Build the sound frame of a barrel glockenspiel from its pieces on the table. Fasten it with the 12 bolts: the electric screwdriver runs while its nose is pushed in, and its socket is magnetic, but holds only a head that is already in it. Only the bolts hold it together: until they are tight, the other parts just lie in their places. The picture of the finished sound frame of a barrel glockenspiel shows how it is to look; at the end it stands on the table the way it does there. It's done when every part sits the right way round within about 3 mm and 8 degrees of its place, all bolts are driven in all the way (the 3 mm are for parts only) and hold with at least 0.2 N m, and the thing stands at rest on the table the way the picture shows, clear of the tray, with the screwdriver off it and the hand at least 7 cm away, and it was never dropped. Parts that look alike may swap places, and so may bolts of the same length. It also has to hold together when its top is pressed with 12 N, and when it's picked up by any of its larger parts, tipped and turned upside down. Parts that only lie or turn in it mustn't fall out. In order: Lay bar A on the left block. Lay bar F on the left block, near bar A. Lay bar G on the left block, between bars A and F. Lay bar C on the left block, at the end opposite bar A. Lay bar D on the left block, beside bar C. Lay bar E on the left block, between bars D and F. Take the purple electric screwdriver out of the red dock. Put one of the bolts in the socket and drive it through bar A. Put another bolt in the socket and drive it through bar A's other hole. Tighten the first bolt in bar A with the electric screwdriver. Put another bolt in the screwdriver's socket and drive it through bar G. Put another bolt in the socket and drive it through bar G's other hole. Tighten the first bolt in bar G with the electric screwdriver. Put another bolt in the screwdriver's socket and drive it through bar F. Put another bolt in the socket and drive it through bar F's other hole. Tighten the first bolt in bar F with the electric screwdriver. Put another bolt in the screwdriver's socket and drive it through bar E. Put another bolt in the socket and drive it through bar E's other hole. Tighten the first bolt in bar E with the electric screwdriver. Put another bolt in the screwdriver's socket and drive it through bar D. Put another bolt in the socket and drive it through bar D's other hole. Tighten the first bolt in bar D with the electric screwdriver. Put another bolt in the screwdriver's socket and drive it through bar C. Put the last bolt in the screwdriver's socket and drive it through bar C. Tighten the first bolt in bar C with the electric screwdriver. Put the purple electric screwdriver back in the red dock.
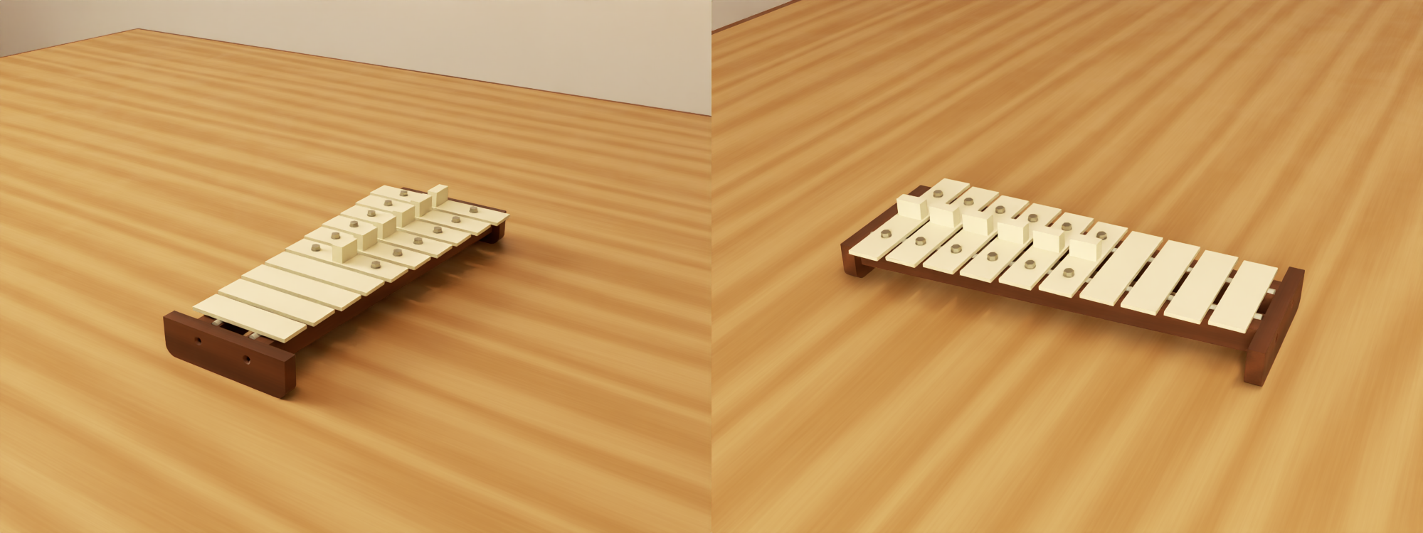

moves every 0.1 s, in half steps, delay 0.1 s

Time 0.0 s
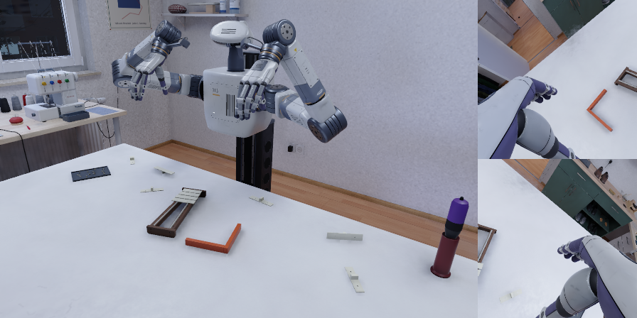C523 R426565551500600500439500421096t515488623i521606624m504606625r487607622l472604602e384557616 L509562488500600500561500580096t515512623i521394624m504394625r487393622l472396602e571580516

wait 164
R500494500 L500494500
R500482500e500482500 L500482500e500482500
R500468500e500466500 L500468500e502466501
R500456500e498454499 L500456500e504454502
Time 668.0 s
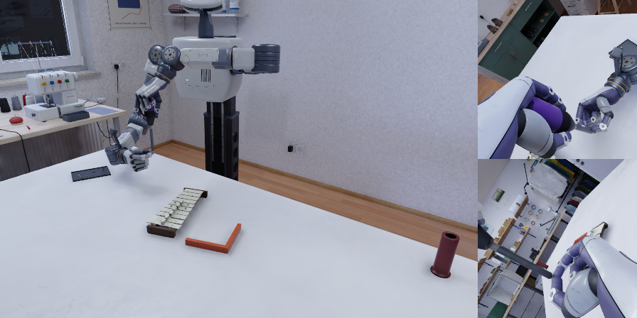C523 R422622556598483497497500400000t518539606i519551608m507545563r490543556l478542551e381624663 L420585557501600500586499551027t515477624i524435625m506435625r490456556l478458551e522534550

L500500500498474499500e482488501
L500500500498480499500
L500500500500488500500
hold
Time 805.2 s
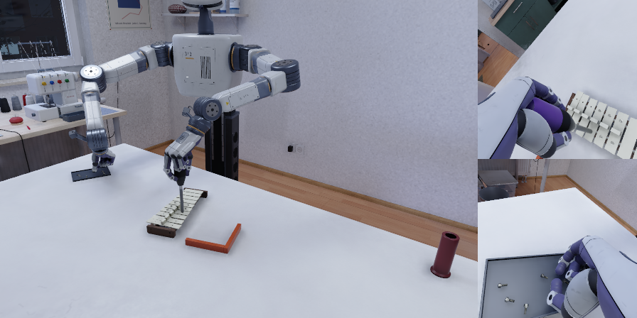C523 R352654590468595503510500600000t517536606i519558608m506544574r490540566l479539559e348565625 L454616497502600500584499555027t515477624i523435625m507435626r490456556l478458551e541550553

L499500502500536500500e489512500
L499500502500536500500m499514494
L497500501500536500500
L499500502500534500500
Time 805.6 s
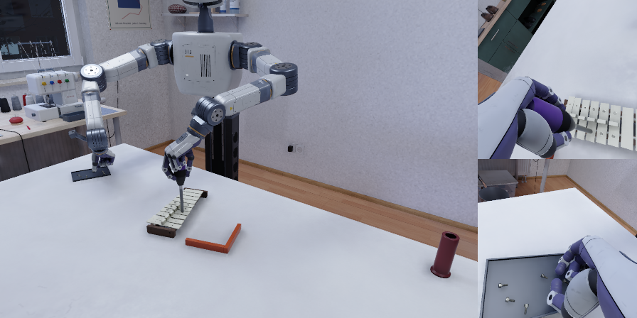C523 R352654590468595503510500600000t517536606i519558608m506544574r490540566l479539559e349564625 L454616497502600499595499530027t515477624i523435625m507435626r490456556l478458551e539553553

L498498499500530500500
L500498500500526500500
L500496500500518500500
L500496500500512500500
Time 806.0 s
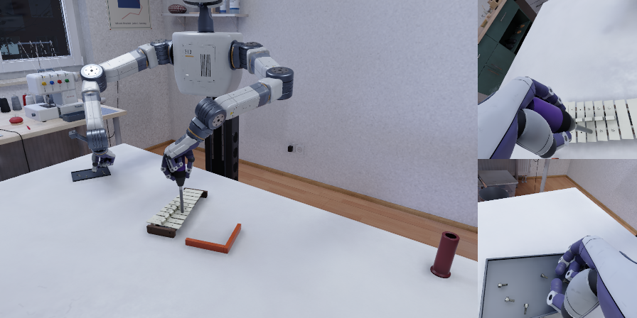C523 R352654590468595503510500600000t517536606i519558608m506544574r490540566l479539559e348564625 L454617497501600499600499510027t515477624i523435625m507435625r490456556l478458551e535555553

hold
L500496500500502500500
hold
hold
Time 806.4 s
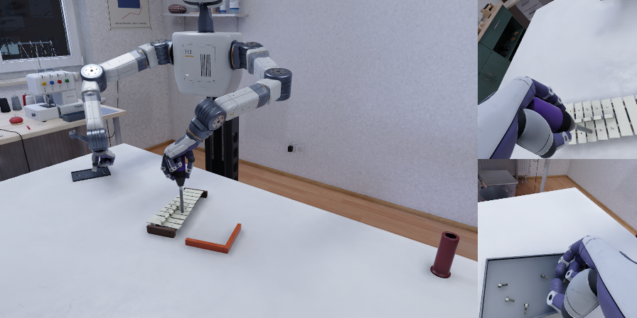C523 R352654590468595503510500600000t517536606i519558608m506544574r490540566l479539559e348564625 L454617497501600499600499506027t515477624i523435625m507435625r490456556l478458551e534556552

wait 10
L499496502
hold
hold
hold
hold
hold
hold
Lm499514494
L500498500
L500500500
L502504501
L502506501
L503508499
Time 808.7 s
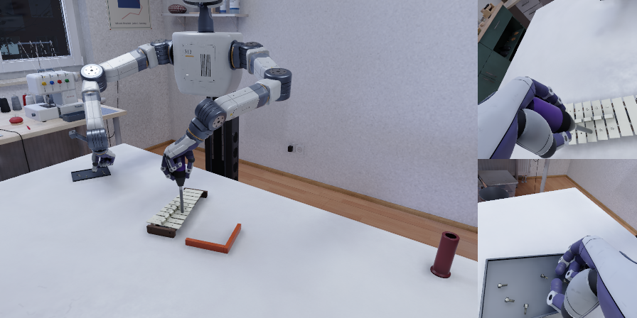C523 R352654590468595503510500600000t517536606i519558608m506544574r490540566l479539559e348564625 L454617497501600499600499506027t515477624i523435625m506435625r490456556l478458551e534556552

L503510499
L502510501
L502510501
hold
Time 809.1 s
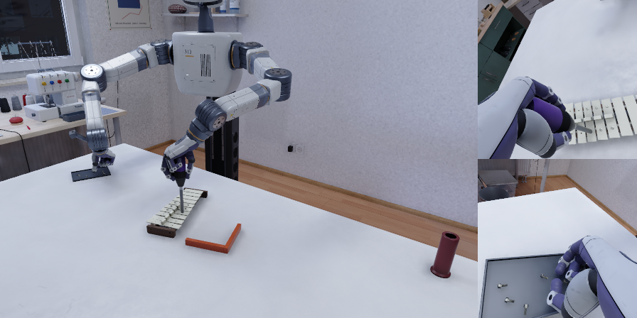C523 R352654590468595503510500600000t517536606i519558608m506544574r490540566l479539559e348564625 L454617497501600499600499506027t515477624i523435625m506435625r490456556l478458551e534556553

L502510501
Lm499512495
Lt496465486i499517494
R500500500 L501510503m500512495
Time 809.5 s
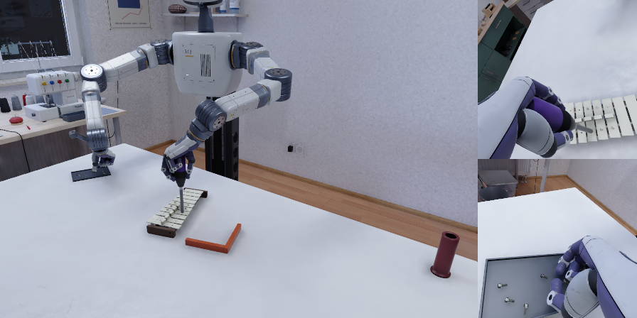C523 R352654590468595503510500600000t517536606i519558608m506544574r490540566l479539559e348564625 L454617497501600499600499506027t517477624i523435625m505436625r490456556l478458551e535556553

hold
Li498515495
hold
hold
